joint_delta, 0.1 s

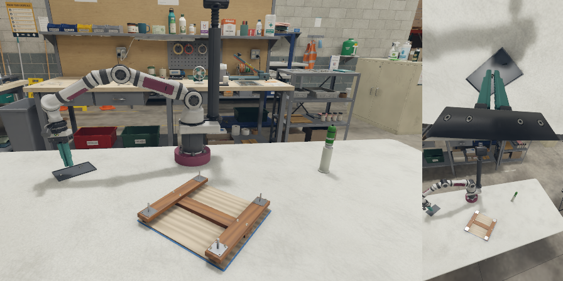R joints 81 63 55 -152 -80 -50, 103 -508 811, 7 11 -99, -17 -98 -12, 6. Camera 1093 -66 1278, -92 13 -36, 13 99 2

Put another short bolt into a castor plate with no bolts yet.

R484431629533593506494
